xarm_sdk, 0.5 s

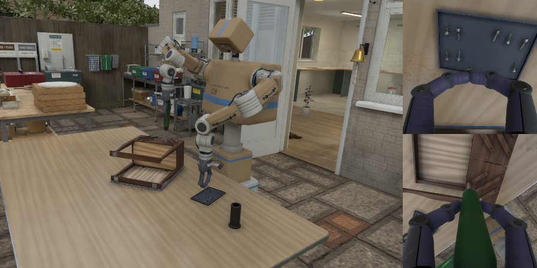R 387 -78 297, 1 -4 -100, -70 -72 2, 22, tips 0 -18 145, 0 21 146. L 355 235 37, -9 -7 -99, 86 49 -11, 0, tips 0 7 129, 0 -6 130. Base. Camera 1124 1257 654, -56 -78 -28, -82 57 4
right.set_servo_cartesian([387.2, -77.6, 296.8, 178.7, -2.0, -44.1])
right.set_gripper_position(151)
right.move_thumb(0.0, -18.4, 144.7)
right.move_index(0.0, 20.6, 145.9)
left.set_servo_cartesian([355.0, 234.6, 37.4, -173.6, 0.9, 119.7])
left.set_gripper_position(0)
left.move_thumb(0.0, 6.5, 129.0)
left.move_index(0.0, -6.4, 129.9)
base.move(0.0, 0.0, 0.0)

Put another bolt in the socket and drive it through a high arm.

right.set_servo_cartesian([384.6, -79.4, 303.8, 179.8, -2.3, -42.3])
right.set_gripper_position(51)
right.move_thumb(0.0, 8.1, 132.0)
right.move_index(0.0, -20.4, 123.8)
left.set_servo_cartesian([354.9, 227.5, 51.0, -168.2, 2.6, 144.0])
left.move_thumb(0.0, -2.0, 122.7)
left.move_index(0.0, 9.6, 118.4)
base.move(0.0, -0.3, 0.0)
